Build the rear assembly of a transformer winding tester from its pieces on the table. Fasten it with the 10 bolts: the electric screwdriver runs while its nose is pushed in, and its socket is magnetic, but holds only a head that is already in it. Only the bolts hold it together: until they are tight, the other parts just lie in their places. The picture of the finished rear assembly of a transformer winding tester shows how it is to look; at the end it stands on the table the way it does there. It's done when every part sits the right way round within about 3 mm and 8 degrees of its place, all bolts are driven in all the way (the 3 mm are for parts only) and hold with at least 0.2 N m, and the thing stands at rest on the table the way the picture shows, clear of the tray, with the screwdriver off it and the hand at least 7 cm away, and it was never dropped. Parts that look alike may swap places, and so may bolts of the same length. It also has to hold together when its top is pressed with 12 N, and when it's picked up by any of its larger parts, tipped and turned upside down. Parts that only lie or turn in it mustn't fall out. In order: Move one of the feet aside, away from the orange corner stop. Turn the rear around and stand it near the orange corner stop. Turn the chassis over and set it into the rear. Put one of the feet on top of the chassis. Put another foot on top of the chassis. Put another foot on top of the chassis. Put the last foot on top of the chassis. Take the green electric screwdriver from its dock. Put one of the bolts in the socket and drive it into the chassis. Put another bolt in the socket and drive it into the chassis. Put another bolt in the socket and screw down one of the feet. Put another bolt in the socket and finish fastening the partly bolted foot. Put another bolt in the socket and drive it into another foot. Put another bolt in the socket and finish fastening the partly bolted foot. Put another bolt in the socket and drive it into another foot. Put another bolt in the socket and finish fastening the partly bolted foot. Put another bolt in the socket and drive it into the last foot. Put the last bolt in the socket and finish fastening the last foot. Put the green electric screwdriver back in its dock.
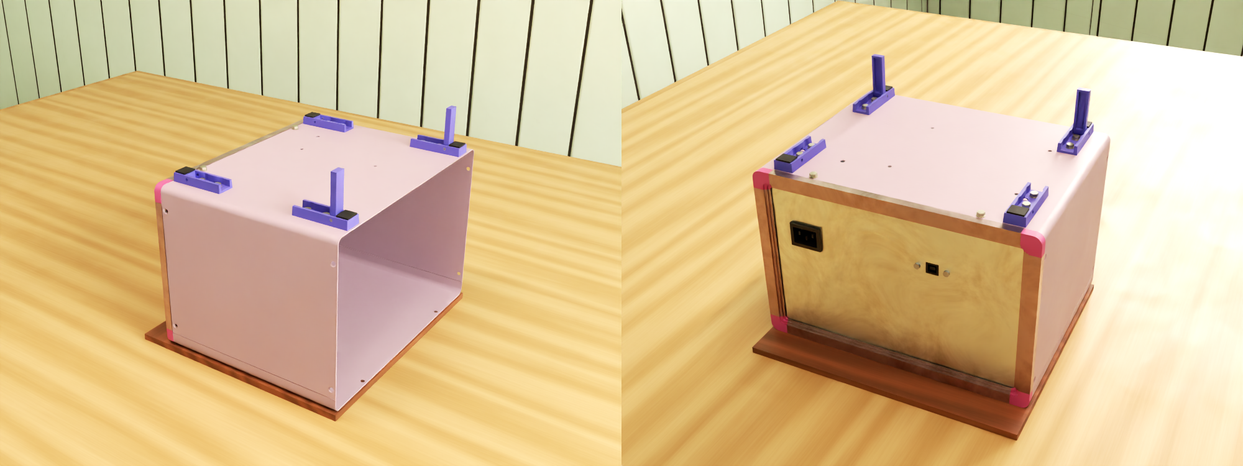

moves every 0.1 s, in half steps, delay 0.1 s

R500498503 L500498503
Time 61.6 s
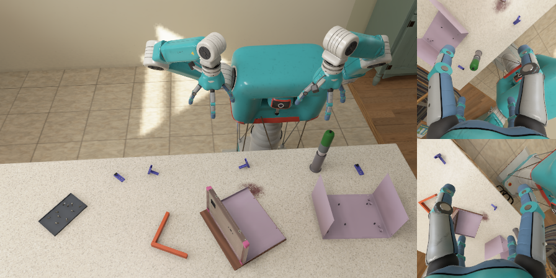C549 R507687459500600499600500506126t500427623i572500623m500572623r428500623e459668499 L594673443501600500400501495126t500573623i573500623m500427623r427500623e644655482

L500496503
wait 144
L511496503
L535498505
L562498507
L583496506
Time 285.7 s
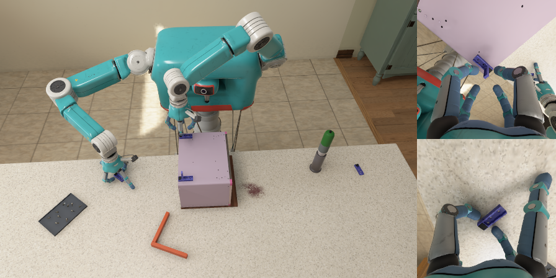C549 R412769436499600501437500422030t500478611i592500612m500521611r404500609e363703488 L479714452501600503503503400040t500527623i527500623m500473623r473500623e541634480

Rm500495500
Rt500504500m500495500
Rt500504500m500495500
Rt500504500m500495500
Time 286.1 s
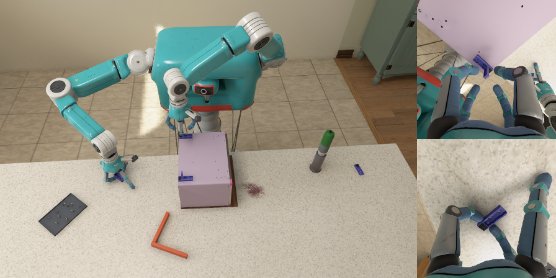C549 R412769436499600501437500422018t500484611i592500612m500516611r404500609e363703488 L479714452501600503503503400040t500527623i527500623m500473623r473500623e541634480

Rt500504500m500495500
Rt500501500m500499500
R499498501t500502498i503500497m500496497
Rt500504496i501500499m500492494r503500502
R500500500t500506495i498500502m500490492r505500504
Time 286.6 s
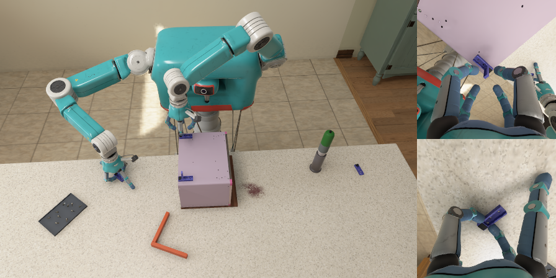C549 R412769436499600501438500422013t500487611i592500612m500513611r404500609e363703488 L479714452501600503503503400040t500527623i527500623m500473623r473500623e541634480

Ri496500503m500491494r505500504
R500500503i495500504r505500504
Ri494500504r505500504
Rr505500504
Ri494500504m500490494r505500504 L499496501
hold
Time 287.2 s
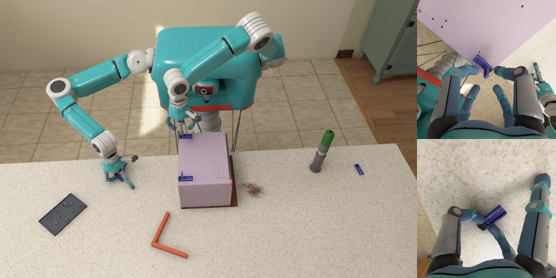C549 R412769436499600500437500422012t500487611i591500613m500512611r408500613e363703488 L480714452501600503503503400040t500527623i527500623m500473623r473500623e541634480

Rr505500504
hold
Rr506500504
Rr507500505
hold
Rr505500504
Re503538509
Rr506500504
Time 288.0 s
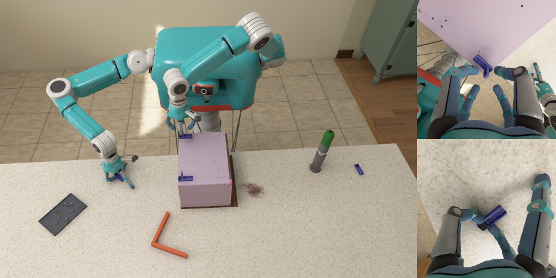C549 R412769435499600500438500422012t500487611i591500613m500512611r409500613e363703488 L479714452501600503503503400040t500527623i527500623m500473623r473500623e541634480

hold
hold
hold
Rt500506497
hold
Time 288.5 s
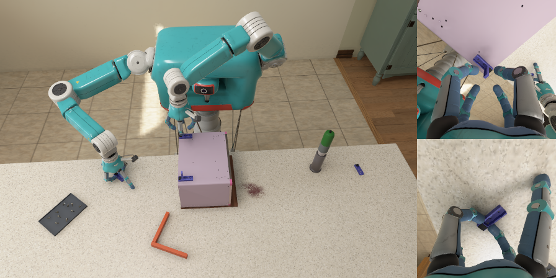C549 R412769436499600501437500422012t500487611i591500613m500512611r411500615e364708489 L479714452501600503503503400040t500527623i527500623m500473623r473500623e540634480

hold
Rt500506496
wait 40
Rm500490493
hold
Lt500502500i502500500m500498500r498500500
R500500500 L513492490503494506500t500511500i511500500m500489500r489500500
